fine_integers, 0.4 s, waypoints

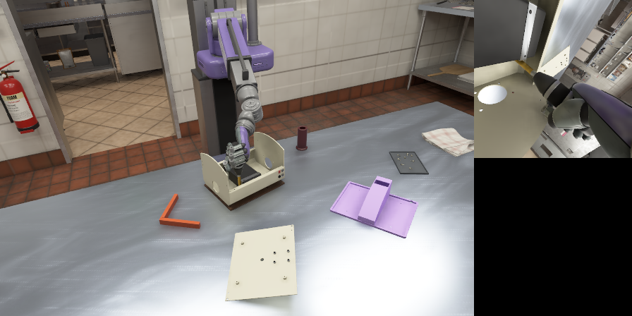R 756 -274 160, 17 -96 -23, 94 23 -26, 0, tips 37 65 102, 19 31 75, 5 28 74, -8 26 68, -21 28 64. Base. Camera 1576 -480 711, -81 26 -53, 34 94 -6
75598,-27404,16011,10515,16695,-11548,0,3671,6502,10238,1915,3134,7534,521,2849,7399,-829,2605,6836,-2059,2833,6449,0,0,0

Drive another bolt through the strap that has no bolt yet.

75598,-27230,16334,10506,16640,-11575,0,3371,7426,9678,1991,3101,5201,621,2849,7299,-749,2800,5634,-1658,2972,6017,0,7,0
